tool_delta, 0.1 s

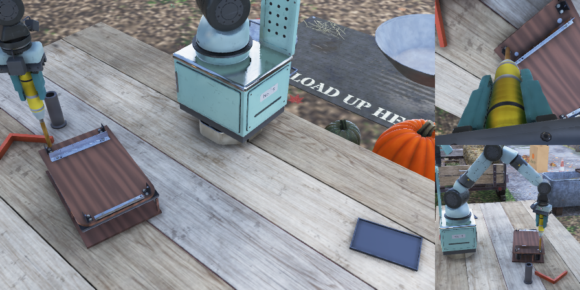R -445 619 903, 0 100 1, 100 0 8, 33. Camera 871, -1 66 75, 100 1 0

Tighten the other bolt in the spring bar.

R504533486501500502468
